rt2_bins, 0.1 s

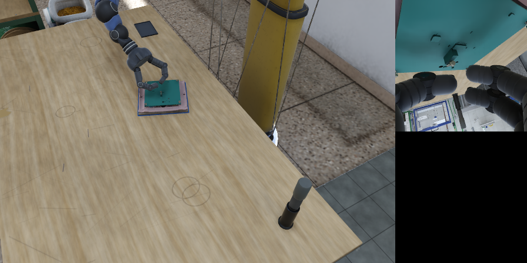R 544 116 843, -32 71 -63, -94 -14 32, 9, tips 0 -16 158, 15 15 160, -15 16 160. Base. Camera 895 1080 1696, -32 -58 -75, -88 48 1

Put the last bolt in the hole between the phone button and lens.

0 127 128 128 136 129 106 239 128 128 128 128 128 128 128 128 128 128 128 128
